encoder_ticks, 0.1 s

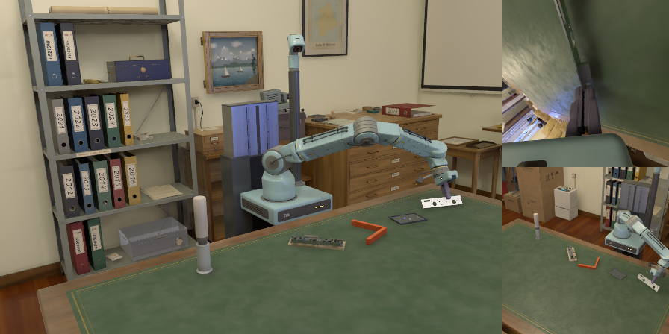R joints -30 66 46 65 -105 86 -8, 581 467 38, 49 -18 -85, -80 30 -53, 1. Torso joints 419. Base. Camera 1636 -1056 608, -84 49 -24, 51 86 -4
1710,2804,2571,2783,857,3026,1962,1,419,0,0,2048

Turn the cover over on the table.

1789,2817,2671,2774,976,3055,1890,0,421,0,0,2048
